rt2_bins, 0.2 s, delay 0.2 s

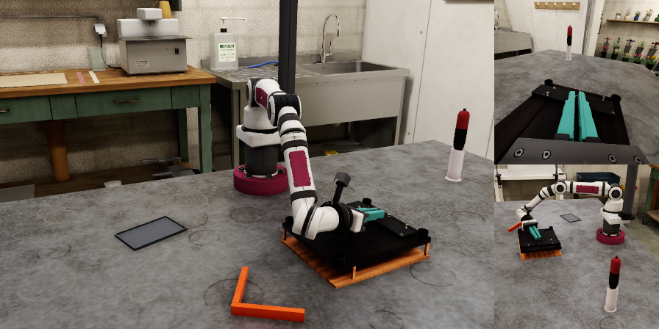R 438 89 83, -31 92 -25, 95 32 0, 6. Camera 1182 -538 537, -87 36 -34, 38 92 0

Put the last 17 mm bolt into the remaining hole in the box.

0 128 128 126 128 128 128 255
